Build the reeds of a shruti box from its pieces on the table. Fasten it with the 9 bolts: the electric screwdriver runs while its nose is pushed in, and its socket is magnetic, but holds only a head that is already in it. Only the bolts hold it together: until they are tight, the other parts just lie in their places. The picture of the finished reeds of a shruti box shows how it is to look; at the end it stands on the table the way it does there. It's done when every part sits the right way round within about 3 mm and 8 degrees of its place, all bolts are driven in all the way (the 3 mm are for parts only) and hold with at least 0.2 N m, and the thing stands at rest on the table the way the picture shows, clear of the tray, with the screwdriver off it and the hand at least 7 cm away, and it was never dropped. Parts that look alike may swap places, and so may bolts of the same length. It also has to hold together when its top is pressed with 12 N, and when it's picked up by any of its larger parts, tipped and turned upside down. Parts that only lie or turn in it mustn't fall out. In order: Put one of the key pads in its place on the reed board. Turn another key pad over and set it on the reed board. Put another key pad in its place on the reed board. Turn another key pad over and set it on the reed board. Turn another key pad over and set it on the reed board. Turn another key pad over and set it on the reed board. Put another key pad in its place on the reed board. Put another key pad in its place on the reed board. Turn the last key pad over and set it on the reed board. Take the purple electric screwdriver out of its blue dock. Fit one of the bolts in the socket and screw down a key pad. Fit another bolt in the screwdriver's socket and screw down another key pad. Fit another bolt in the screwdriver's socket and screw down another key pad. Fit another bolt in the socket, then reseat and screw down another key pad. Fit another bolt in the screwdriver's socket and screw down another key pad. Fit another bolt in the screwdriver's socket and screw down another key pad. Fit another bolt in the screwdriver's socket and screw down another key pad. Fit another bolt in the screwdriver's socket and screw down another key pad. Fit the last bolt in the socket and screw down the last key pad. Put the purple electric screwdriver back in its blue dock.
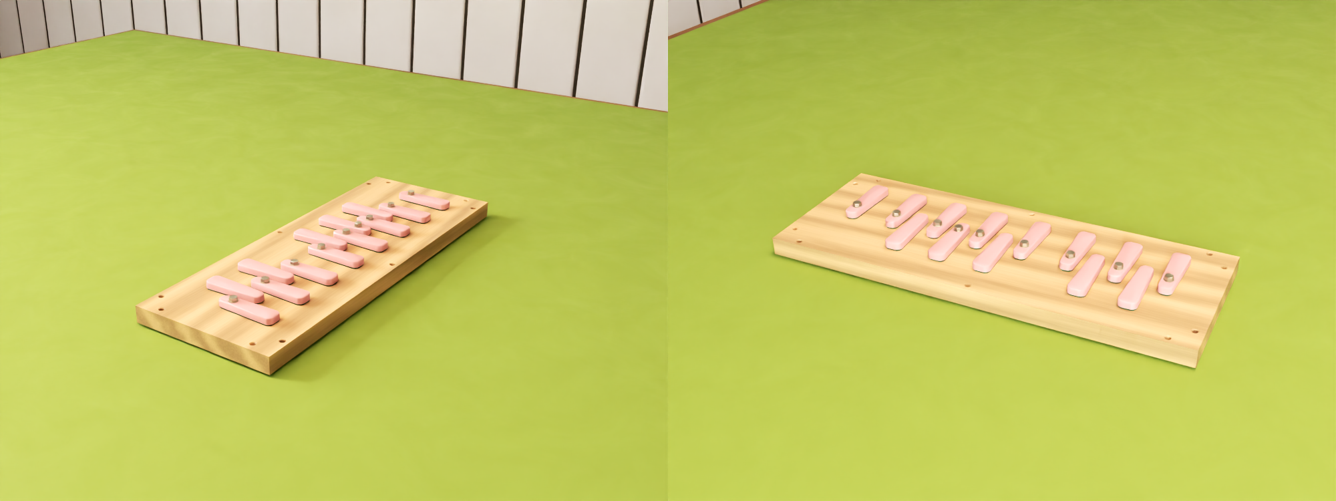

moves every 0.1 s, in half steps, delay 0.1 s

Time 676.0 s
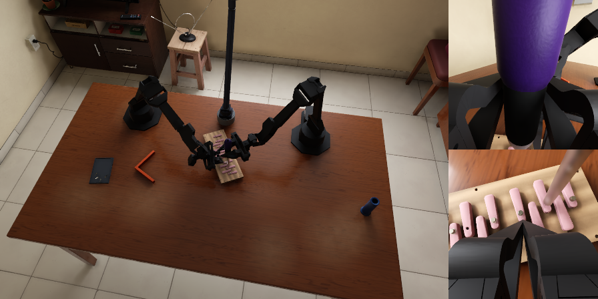C557 R500842455559581502512494401000 L496800445408498461461505592029

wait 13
L491468499
hold
L488468499
hold
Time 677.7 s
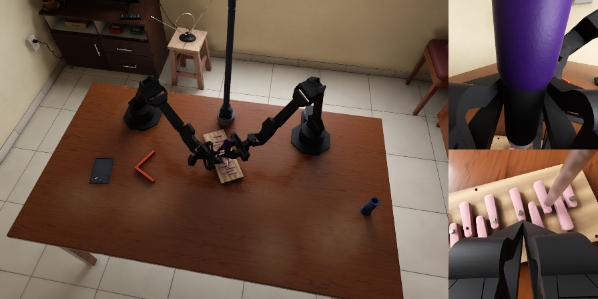C557 R500842455559581502512494401000 L496800445408498461461505592029

L491472499
L490474500
L492474502
L492474502
